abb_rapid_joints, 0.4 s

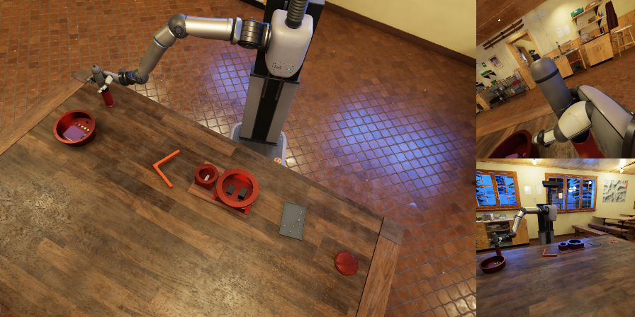R joints 139 79 -34 66 0 46 66, 267 -793 143, 74 -62 -25, -64 -76 0, 70, tips 13 -2 104, 18 81 105, 4 81 105, -10 82 102. Torso joints 777. Base. Camera 1139 -134 1168, -52 1 -85, -14 98 10
MoveAbsJ [138.9,79.4,-33.8,65.9,0.2,45.8,66.0], vmax, fine, tool0;
g_MoveTo 69.9;
Set_thumb [12.7,-1.7,104.4];
Set_index [17.9,80.7,105.4];
Set_middle [3.6,80.8,105.0];
Set_ring [-10.0,81.6,101.8];
Set_torso [777.5];
Set_base [0.0,0.0,0.0];

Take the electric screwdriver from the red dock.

MoveAbsJ [138.5,82.2,-28.3,62.3,-0.8,43.7,61.1], vmax, fine, tool0;
g_MoveTo 68.2;
Set_thumb [12.7,0.6,104.4];
Set_index [17.9,78.2,105.4];
Set_middle [3.6,78.3,105.0];
Set_ring [-10.0,78.5,101.8];
Set_base [-0.1,0.0,0.0];
